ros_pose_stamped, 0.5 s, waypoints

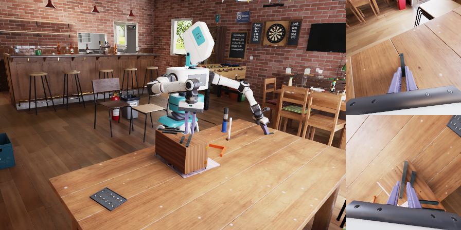R 538 -461 991, 0 0 -100, -79 -61 0, 22. L 535 443 779, 19 54 -82, 94 -34 -1, 13. Base. Camera 1383 -1339 1457, -71 64 -30, 66 75 4
right_pose: {position: {x: 0.5379, y: -0.4610, z: 0.9911}, orientation: {x: 0.897, y: -0.443, z: 0.001, w: 0.000}}
right_gripper: {position: 0.0223}
left_pose: {position: {x: 0.5349, y: 0.4425, z: 0.7792}, orientation: {x: -0.782, y: -0.547, z: -0.243, w: 0.174}}
left_gripper: {position: 0.0126}
base: {forward: 0.0000, left: 0.0000, turn_left: 0.000}

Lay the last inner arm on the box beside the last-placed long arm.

right_pose: {position: {x: 0.5004, y: -0.3896, z: 1.0024}, orientation: {x: 0.840, y: -0.513, z: -0.095, w: -0.149}}
left_pose: {position: {x: 0.5331, y: 0.4104, z: 0.8275}, orientation: {x: -0.792, y: -0.545, z: -0.232, w: 0.146}}
left_gripper: {position: 0.0061}
base: {forward: 0.0001, left: 0.0000, turn_left: 0.000}
